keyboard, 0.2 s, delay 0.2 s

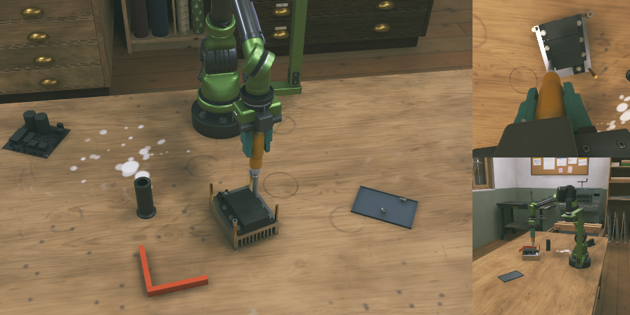R 46 859 1011, 1 100 0, -92 1 -39, 34. Camera 1070, 0 66 75, 100 0 0

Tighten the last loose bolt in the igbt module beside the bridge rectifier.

> r4 s1 x34
